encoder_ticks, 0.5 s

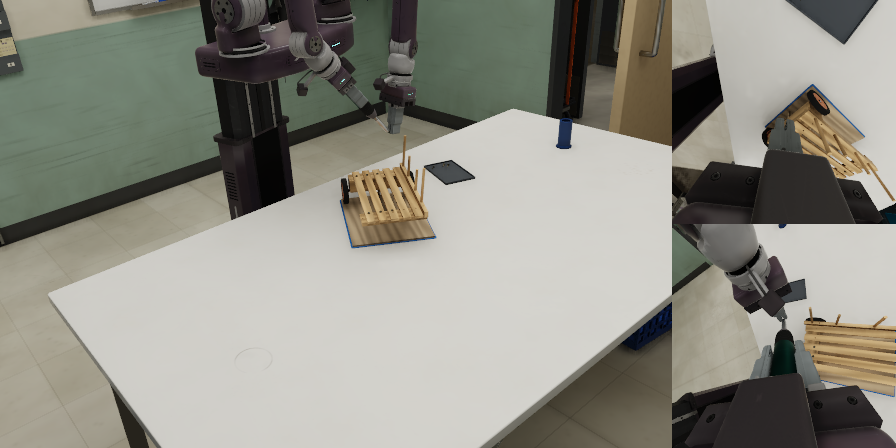R joints -5 -10 77 108 105 40 -155, 288 -30 297, 17 63 -75, 86 -47 -20, 31. L joints -13 45 28 113 113 11 -26, 319 88 178, -7 -17 -98, 96 -28 -2, 2. Torso joints 884. Base. Camera 1249 -1344 794, -56 69 -47, 80 60 -8
1990,1936,2926,3275,3245,2498,284,31,1897,2564,2364,3332,3333,2176,1748,2,884,0,0,2048

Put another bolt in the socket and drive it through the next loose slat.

1990,1935,2927,3276,3246,2500,282,21,1889,2703,2119,3439,3091,2165,1956,4,884,0,0,2048
